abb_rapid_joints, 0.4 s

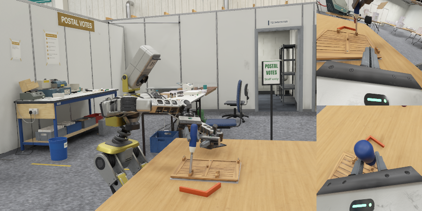R joints 101 31 -103 89 -130 96 -87, 596 -252 190, 52 -57 -63, -65 -75 14, 33. L joints 47 38 -62 74 -29 59 -99, 489 54 80, 0 -100 -5, -100 0 0, 2. Torso joints 314. Base. Camera 1325 -1593 529, -56 82 -12, 83 56 -4
T_ROB_R: MoveAbsJ [100.8,30.9,-102.7,88.6,-129.9,96.1,-86.6], vmax, fine, tool0;
T_ROB_R: g_MoveTo 32.7;
T_ROB_L: MoveAbsJ [47.4,37.9,-61.9,74.2,-28.5,59.0,-99.0], vmax, fine, tool0;
T_ROB_L: g_MoveTo 2.4;
Set_torso [313.5];
Set_base [0.0,0.0,0.0];

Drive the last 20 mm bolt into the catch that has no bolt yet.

T_ROB_R: MoveAbsJ [100.1,21.3,-106.8,82.0,-132.0,101.1,-89.2], vmax, fine, tool0;
T_ROB_R: g_MoveTo 23.5;
T_ROB_L: MoveAbsJ [47.4,38.0,-61.9,74.2,-28.5,59.0,-99.1], vmax, fine, tool0;
T_ROB_L: g_MoveTo 5.0;
Set_base [-0.1,0.0,0.0];
